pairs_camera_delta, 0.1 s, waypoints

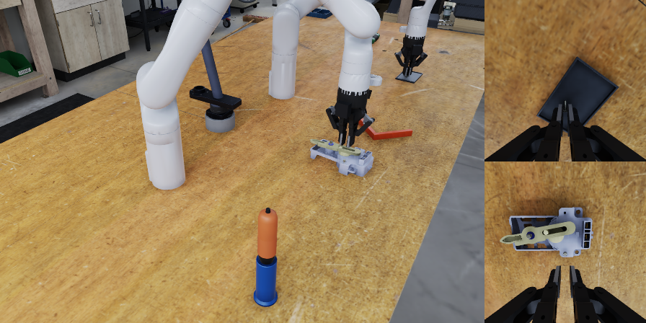R 280 -65 1124, 2 83 55, 78 33 -53, 13. L 681 -376 1726, 1 83 55, 100 1 -4, 6. Camera 692, -1 -83 -56

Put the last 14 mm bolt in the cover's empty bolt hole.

R: position x=+0 y=+0 z=+0 rotation rx=+0.5 ry=-0.1 rz=+0.0 | L: position x=+2 y=+3 z=-3 grip=+2
